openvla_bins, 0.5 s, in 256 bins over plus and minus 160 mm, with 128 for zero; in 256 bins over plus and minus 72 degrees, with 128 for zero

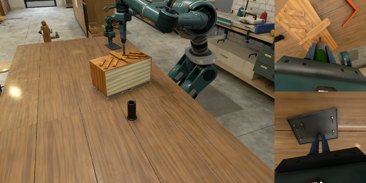R -230 -402 1742, 0 85 53, 57 43 -70, 11. L -77 -310 1105, -1 85 53, 23 -51 83, 31. Base. Camera 1373, 0 -85 -53

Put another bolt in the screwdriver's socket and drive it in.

128 130 130 128 126 127 25 128 128 128 128 128 128 3 128 128 128
